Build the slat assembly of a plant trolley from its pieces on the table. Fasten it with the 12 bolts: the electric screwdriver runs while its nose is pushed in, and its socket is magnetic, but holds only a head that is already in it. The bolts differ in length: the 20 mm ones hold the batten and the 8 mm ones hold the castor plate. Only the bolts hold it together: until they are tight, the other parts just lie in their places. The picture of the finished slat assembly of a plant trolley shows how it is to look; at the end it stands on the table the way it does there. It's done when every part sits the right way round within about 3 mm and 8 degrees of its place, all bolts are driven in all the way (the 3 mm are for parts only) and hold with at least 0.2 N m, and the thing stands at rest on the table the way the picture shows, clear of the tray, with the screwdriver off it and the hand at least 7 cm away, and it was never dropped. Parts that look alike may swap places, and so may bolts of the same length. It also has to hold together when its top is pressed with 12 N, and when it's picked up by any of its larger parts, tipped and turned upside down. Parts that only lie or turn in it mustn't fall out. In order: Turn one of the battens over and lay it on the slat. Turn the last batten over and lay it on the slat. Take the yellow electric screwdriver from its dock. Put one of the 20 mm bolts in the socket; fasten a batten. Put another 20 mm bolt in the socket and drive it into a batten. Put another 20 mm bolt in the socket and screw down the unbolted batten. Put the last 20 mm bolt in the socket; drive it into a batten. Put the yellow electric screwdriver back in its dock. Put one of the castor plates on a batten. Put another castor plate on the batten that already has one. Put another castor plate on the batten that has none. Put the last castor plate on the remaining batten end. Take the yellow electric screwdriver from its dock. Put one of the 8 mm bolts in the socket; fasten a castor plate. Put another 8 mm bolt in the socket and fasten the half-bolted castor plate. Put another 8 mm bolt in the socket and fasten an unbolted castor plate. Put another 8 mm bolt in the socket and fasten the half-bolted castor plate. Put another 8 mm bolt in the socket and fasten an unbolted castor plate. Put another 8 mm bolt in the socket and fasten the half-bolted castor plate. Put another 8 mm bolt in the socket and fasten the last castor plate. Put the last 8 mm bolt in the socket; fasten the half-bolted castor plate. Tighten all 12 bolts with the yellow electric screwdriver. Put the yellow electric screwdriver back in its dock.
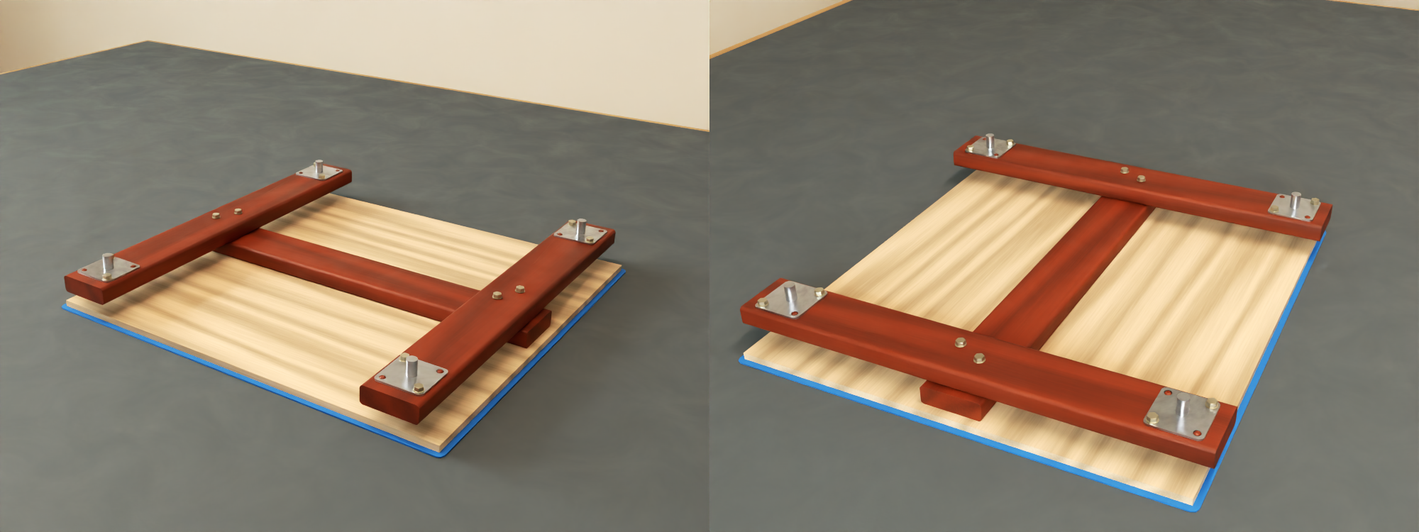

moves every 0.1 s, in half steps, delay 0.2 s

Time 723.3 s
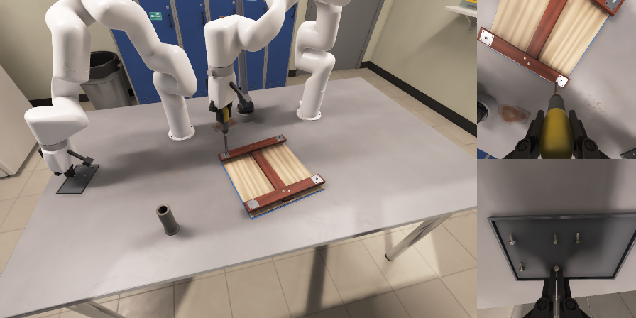C545 R332659394476597502496501400002e411532430 L486611416499600500441500419034e572528477

R527460493502498494500 L498500501
R546464492503498490500 L498500499
R568470486506496487500 L499500498
R585478484507494483500
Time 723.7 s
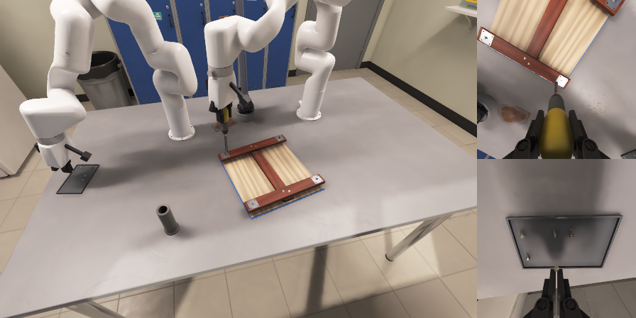C545 R335651393477597501497501400002e415528437 L486611416500600500441500419034e572528477

R598484481505492481500 L503500497
R605488481505494481500
R607490482506494479500 L504500499
R605490481506492479500 L501500502
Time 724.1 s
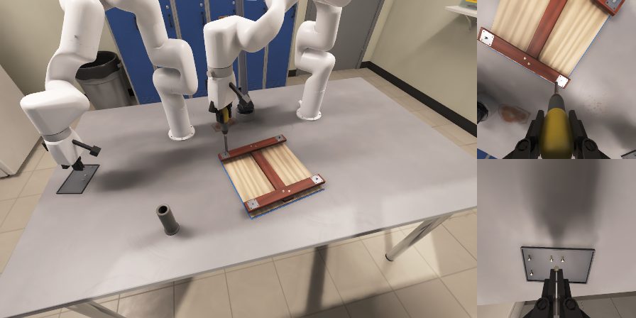C545 R352646390488599504501504400002e420525446 L486611416500600500441500419034e572528476

R604492483504492478500
R605490479504492478500 L498502499
R607490480504492478500 L498504499
R607490480504492478500 L500510500
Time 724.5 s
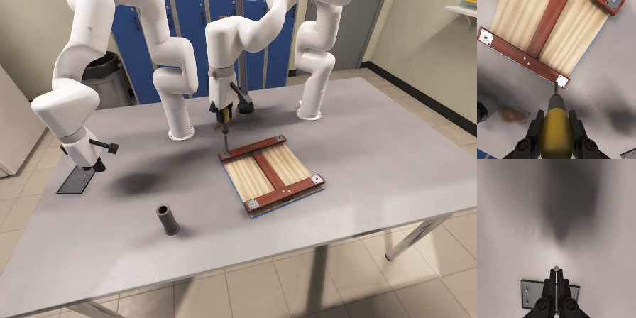C545 R375644386502600507507507401002e423524453 L487611416499600500441499419034e572528477

R606490484504494478500 L502514501
R607490480501494480500 L502514501
R607492480501494480500 L502514501
R607492482502492478500
